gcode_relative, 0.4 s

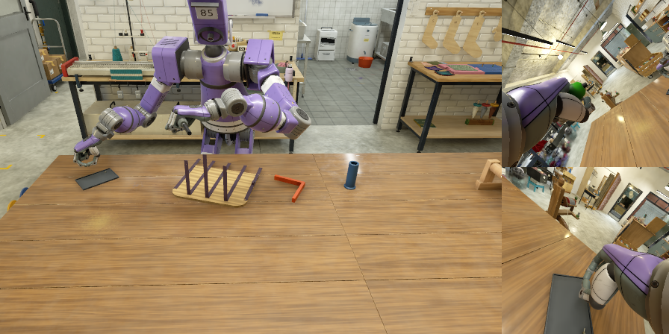R 409 -457 827, 11 -5 -99, 47 -88 10, 0, tips 18 39 106, 19 51 108, 7 45 63, -10 42 56. L 576 -6 1088, 38 -49 -78, -27 75 -60, 0, tips 35 -65 102, 20 -39 66, 5 -38 66, -10 -36 60. Base. Camera 1486 408 1547, -85 -15 -50, -18 98 2

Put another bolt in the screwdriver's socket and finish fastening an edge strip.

T1 G91 G1 X0.8 Y4.8 Z2.0 A-0.2 B-1.1 C12.7 S0.0
T2 G91 G1 X15.7 Y-18.0 Z-2.3 A8.6 B-11.7 C-3.6 S0.0
T2 M100 (index) 0.2 0.8 -1.8
